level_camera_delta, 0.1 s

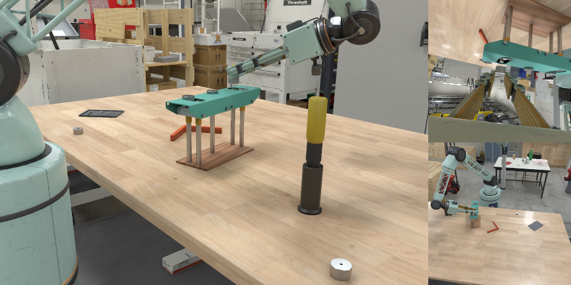R 68 146 1152, -83 39 40, -43 0 -90, 30. Base. Camera 371, 0 30 96, 100 0 0

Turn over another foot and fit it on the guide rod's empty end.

R500502500500500500470
